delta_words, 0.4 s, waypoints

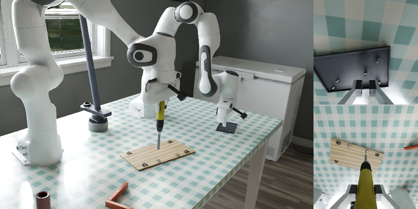R 38 389 1148, 1 100 1, -59 1 -81, 29. L 405 602 1556, 0 100 0, -49 0 -87, 12. Camera 635, 2 31 95, 100 -5 0

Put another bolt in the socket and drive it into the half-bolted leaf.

R up 1 close 29 L left 2 up 1 away 2 tipaway 0 close 4
